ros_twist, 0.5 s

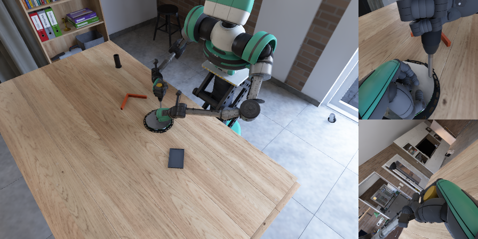R 439 -44 964, -14 99 9, 99 13 10, 0, tips 35 64 103, 20 38 68, 6 36 67, -9 33 63, -22 32 59. L 462 -67 778, -36 -34 -87, -69 73 0, 3, tips 17 -34 106, 18 -60 108, 6 -43 74, -10 -40 66, -21 -39 60. Base. Camera 1036 639 1774, -46 -47 -75, -72 69 1

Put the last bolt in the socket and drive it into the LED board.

right_twist: {linear: {x: 0.001, y: -0.001, z: -0.007}, angular: {x: 0.00, y: 0.00, z: 0.00}}
right_gripper: {position: 0.000}
right_thumb: {thumb_x: 0.000, thumb_y: 0.000, thumb_z: 0.000}
right_index: {index_x: 0.000, index_y: 0.000, index_z: 0.000}
right_middle: {middle_x: 0.000, middle_y: 0.000, middle_z: 0.000}
right_ring: {ring_x: 0.000, ring_y: 0.000, ring_z: 0.000}
right_little: {little_x: 0.000, little_y: 0.000, little_z: 0.000}
left_twist: {linear: {x: 0.000, y: 0.000, z: 0.000}, angular: {x: 0.00, y: 0.00, z: 0.00}}
left_gripper: {position: 0.003}
left_thumb: {thumb_x: 0.000, thumb_y: 0.000, thumb_z: 0.000}
left_index: {index_x: 0.000, index_y: 0.000, index_z: 0.000}
left_middle: {middle_x: 0.000, middle_y: 0.000, middle_z: 0.000}
left_ring: {ring_x: 0.002, ring_y: 0.000, ring_z: 0.000}
left_little: {little_x: 0.000, little_y: 0.000, little_z: 0.000}
cmd_vel: {linear: {x: 0.000, y: 0.000}, angular: {z: 0.000}}
